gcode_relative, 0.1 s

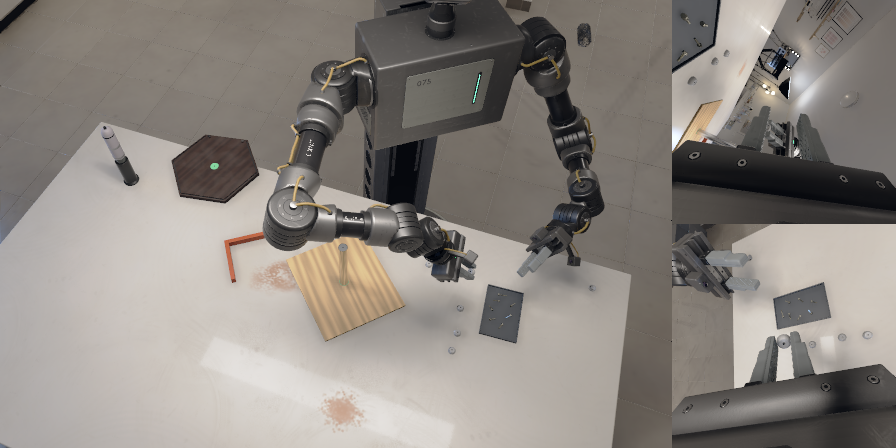R 479 -46 186, 14 61 -78, 84 -49 -23, 18. L 503 102 159, 51 -86 2, 31 21 93, 36. Base. Camera 1056 -507 1402, -54 13 -83, 27 96 -3

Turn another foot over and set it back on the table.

T1 G91 G1 X3.6 Y-8.9 Z-15.1 A-5.6 B1.3 C-0.4 S15.2
T2 G91 G1 X13.8 Y11.1 Z-1.2 A5.8 B-3.6 C0.3 S35.8
